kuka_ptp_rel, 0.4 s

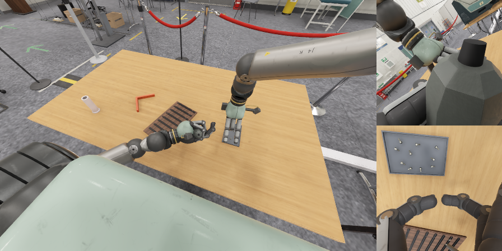R joints 116 4 -129 91 -56 31 -16, 523 -39 127, -9 -5 -99, -98 -18 10, 5, tips 0 -12 129, 23 96 134, 0 11 130, -23 103 129. L joints -14 45 -25 136 -7 1 78, 434 36 218, 60 -79 9, -54 -49 -69, 0, tips 0 -1 138, 23 33 50, 0 17 77, -23 33 50. Torso joints 679. Base. Head 20 55. Camera 121 27 635, 54 20 -82, 35 -94 0

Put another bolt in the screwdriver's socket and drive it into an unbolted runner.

R: PTP_REL {A1 -6.46, A2 6.10, A3 0.50, A4 6.51, A5 -1.91, A6 -17.08, A7 -25.52}
R: GRIP(5.2)
L: PTP_REL {A1 4.31, A2 1.99, A3 9.78, A4 -4.83, A5 -2.09, A6 -5.08, A7 37.56}
L: SET_middle({middle_x 0.0, middle_y -2.0, middle_z 2.0})
SET_torso({t1 1.8})
